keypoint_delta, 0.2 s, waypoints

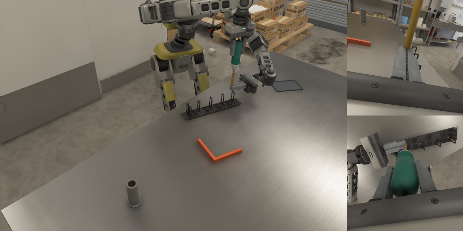R 262 524 1091, 0 100 -1, -91 0 -41, 36. L 271 703 1094, -90 -2 -43, -43 0 90, 1. Base. Camera 1590, 0 62 78, 100 0 0

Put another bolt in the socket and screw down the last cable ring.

R500499500491501497509501505 L500500500494500513507500486 B500500500
